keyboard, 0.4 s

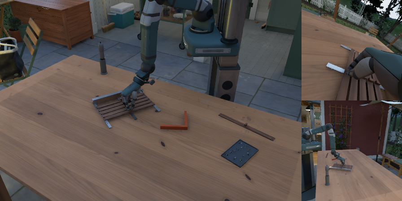R -121 851 1207, 1 96 -28, -94 -8 -33, 0, tips 15 39 124, 17 51 125, 6 45 63. Base. Camera 880, -1 55 83, 100 1 0

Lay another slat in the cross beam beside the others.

> d1 r3 k1 j1 thumb -1 -1 1 index 0 -1 0
